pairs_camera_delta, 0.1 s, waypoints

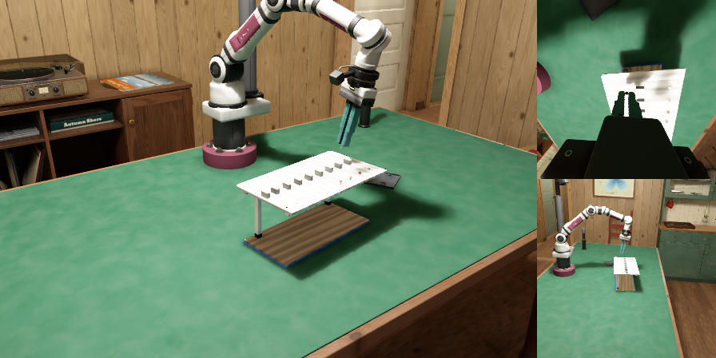R 179 -93 1137, -20 88 44, 49 48 -73, 6. Camera 570, 0 -91 -41

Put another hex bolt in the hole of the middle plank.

position x=-15 y=+10 z=-54 rotation rx=+4.8 ry=+13.5 rz=-5.6 grip=-6
